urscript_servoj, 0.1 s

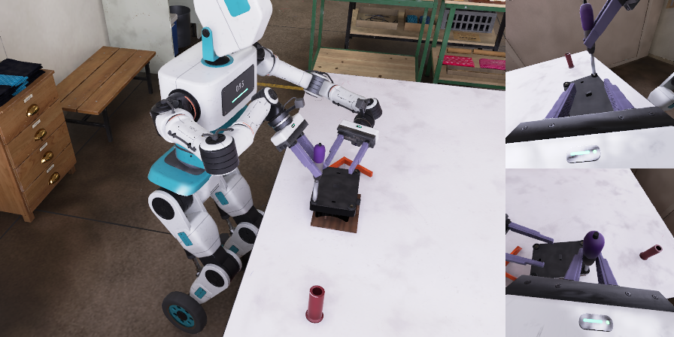R joints 102 33 -91 133 -123 95 -81, 467 -93 989, 71 0 -71, 0 -100 0, 29. L joints 48 40 -47 87 -57 67 -71, 488 42 922, -6 -94 -32, -100 6 0, 70. Torso joints 299. Base. Camera 853 -1211 1883, -38 70 -61, 88 48 0
servoj([1.7834, 0.5707, -1.5817, 2.3141, -2.1432, 1.6603, -1.4197]) # right
rq_move(197) # right
servoj([0.8346, 0.6956, -0.8187, 1.5123, -0.9999, 1.1685, -1.2340]) # left
rq_move(116) # left
set_torso([0.299])
set_base([0.000, 0.000, 0.0000])

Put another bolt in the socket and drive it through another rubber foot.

servoj([1.7739, 0.5719, -1.5920, 2.3152, -2.1560, 1.6538, -1.4154]) # right
rq_move(254) # right
servoj([0.8361, 0.6941, -0.8189, 1.5096, -0.9998, 1.1699, -1.2337]) # left
set_base([0.000, 0.000, 0.0003])
